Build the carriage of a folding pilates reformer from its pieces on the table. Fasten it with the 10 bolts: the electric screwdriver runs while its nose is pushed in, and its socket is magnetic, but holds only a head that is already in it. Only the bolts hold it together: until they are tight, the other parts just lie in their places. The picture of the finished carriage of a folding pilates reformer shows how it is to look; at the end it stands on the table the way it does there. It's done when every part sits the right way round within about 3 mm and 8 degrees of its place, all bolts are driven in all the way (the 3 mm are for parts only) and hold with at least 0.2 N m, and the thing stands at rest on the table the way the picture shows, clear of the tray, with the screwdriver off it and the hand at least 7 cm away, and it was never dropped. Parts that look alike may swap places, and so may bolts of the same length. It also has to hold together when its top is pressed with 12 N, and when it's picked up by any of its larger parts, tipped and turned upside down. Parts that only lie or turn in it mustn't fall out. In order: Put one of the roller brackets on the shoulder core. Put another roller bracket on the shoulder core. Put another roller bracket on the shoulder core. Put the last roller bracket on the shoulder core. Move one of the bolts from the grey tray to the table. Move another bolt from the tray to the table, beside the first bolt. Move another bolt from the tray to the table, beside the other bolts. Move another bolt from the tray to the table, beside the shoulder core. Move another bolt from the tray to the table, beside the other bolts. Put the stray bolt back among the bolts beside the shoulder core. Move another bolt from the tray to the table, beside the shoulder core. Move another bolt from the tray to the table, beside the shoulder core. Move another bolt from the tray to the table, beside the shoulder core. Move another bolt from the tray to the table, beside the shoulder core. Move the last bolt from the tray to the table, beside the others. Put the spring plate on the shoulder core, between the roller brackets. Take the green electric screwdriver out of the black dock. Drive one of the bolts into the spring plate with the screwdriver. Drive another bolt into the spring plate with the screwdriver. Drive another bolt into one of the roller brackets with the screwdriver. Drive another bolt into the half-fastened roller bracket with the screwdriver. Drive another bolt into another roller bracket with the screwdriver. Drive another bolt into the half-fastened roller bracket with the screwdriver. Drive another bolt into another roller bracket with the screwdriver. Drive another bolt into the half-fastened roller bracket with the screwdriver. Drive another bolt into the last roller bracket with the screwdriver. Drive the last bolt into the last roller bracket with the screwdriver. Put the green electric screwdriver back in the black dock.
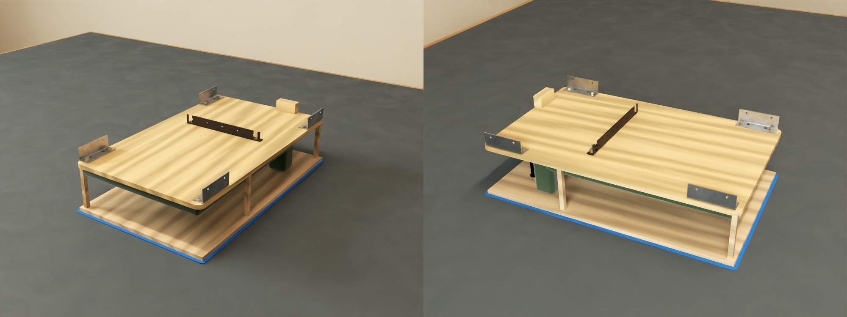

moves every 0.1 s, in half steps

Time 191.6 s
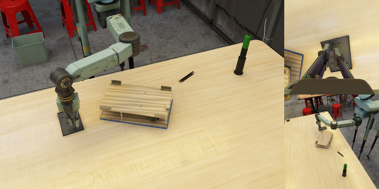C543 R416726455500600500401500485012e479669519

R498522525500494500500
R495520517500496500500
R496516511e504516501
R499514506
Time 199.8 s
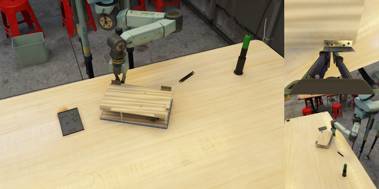C543 R464728518500600500402500520006e532673576

R499518496
R499518496
R500516500
hold
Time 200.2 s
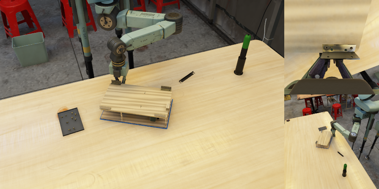C543 R463731518500600501402500520006e532675576

R500504500
hold
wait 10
R500500500500500500515
R500500500500500500505
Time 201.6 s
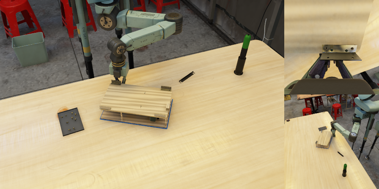C543 R463732518500600500402500520006e532675576

hold
hold
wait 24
R500498500
R500492500
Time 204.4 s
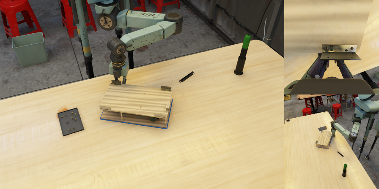C543 R463731518500600500402500520011e532675576

R500478500500494500500
R500462500500484500500
R500442498500468500500
R501422494500452500500
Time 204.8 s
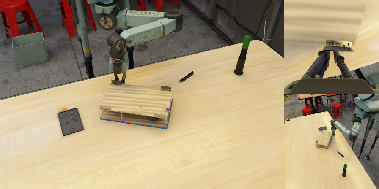C543 R463724518500600500400500509011e532670576

R494414489500436500500
R485412482500422500500
R471426470500414500500
R455450459500414500500
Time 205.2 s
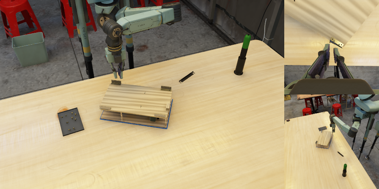C543 R461707514500600500409500458011e529657573

R438474444500412500500
R426492431500412500500
R418502423500410500500e435480405
R415508427500412502500e436498407
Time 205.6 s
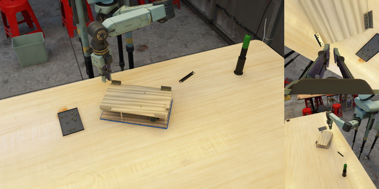C543 R446703501501600500452501413011e517647556

R417516431498412502500
R422520432498412500500e436512422
R430530437498414500500e439524427
R434542436498414500500
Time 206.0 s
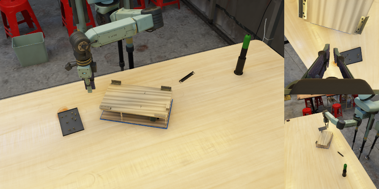C543 R431706489500600501504501400011e503649539

R434548434498412500500
R432550434498414500500
R435550438498418500500
R444546445498430500500
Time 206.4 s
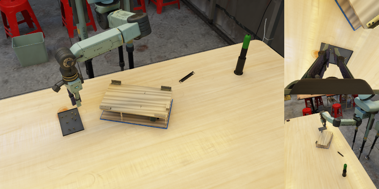C543 R416717474500600501566501425011e488651528

R456536455498446500500
R470526469498462500500
R485516484498478500500
R495506495
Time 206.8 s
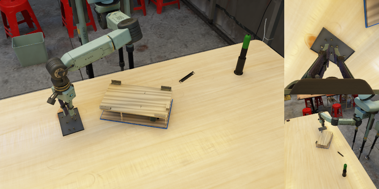C543 R409722467500600501586500448011e479653523

hold
hold
hold
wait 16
R500500498
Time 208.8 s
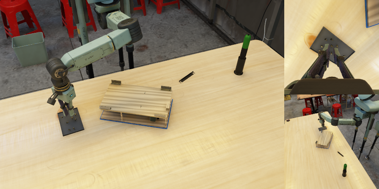C543 R409723467500600500586500449011e479653523

R497504494
R494510491500502500500
R492516487
R489522486500504500500
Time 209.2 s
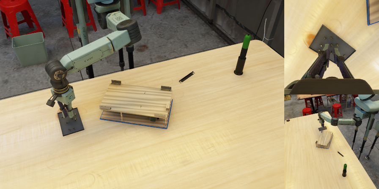C543 R408724465500600500585500448011e478655522

R489526486
R489526486500504500500
R492522489
R495518497
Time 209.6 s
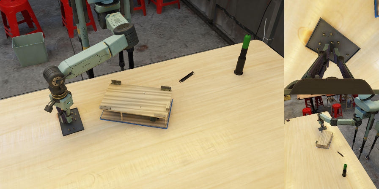C543 R406729462500600501584501446011e475658520

R500510500
R500504500
hold
R500502500500500500494
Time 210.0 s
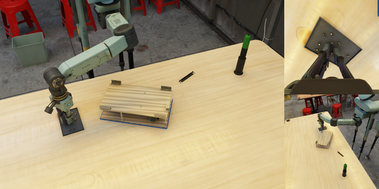C543 R406731462500600501584500446011e475659520

R500502500500500500494
R500502500500500500490
hold
hold
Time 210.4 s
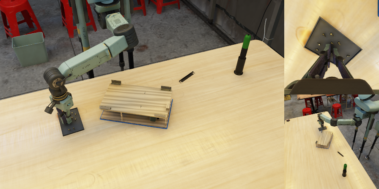C543 R406731462500600500584500446006e475659520

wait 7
R500500500
R500496500
R502488500500502500500
R505476503500508500500
R510466509500516500500
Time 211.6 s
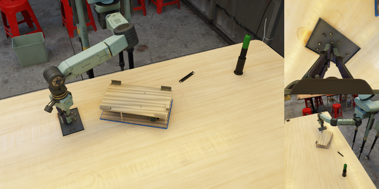C543 R406728463500600500583500444006e475658520

R524456520500532500500
R540450534500546500500
R556446545500558500500
R566446556502568500500
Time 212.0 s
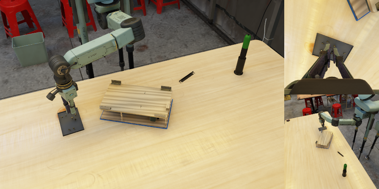C543 R413718469500600499562500422006e484653525

R573450563502574500500
R576456568502574500500
R574460569502574500500
R575462570502576498500
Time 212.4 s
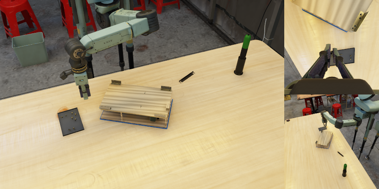C543 R429709482500600499514499401006e501649537

R577470570502574498500
R581476573502576500500
R583486573504576499500
R583494571502574500500
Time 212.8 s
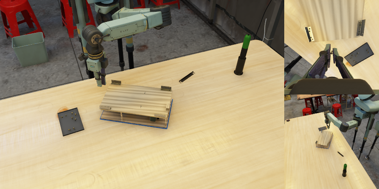C543 R445703497500600499461499408006e516652553

R581500569502574500500
R583504569502574500500e555532588
R578514566502574498500e546520592
R569528559502574498500
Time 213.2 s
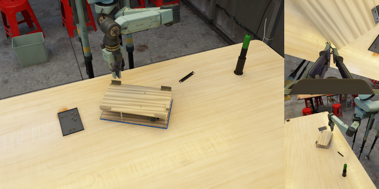C543 R460704509500600499425499434006e528658571

R550550544502576500500
R529570530502574500500
R513580516502566500500
R503574508502556498500
